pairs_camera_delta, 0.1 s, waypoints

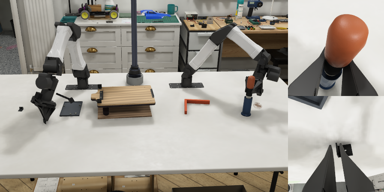R -463 106 1629, -37 92 9, 67 33 -66, 13. L 504 -26 1642, -48 74 -48, -85 -24 47, 29. Camera 835, 0 -90 -44

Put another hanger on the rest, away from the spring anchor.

R: position x=+1 y=-1 z=+1 rotation rx=+0.6 ry=-0.1 rz=-0.2 grip=-10 | L: position x=+0 y=+0 z=+0 rotation rx=+0.0 ry=-0.3 rz=-0.2 grip=-10
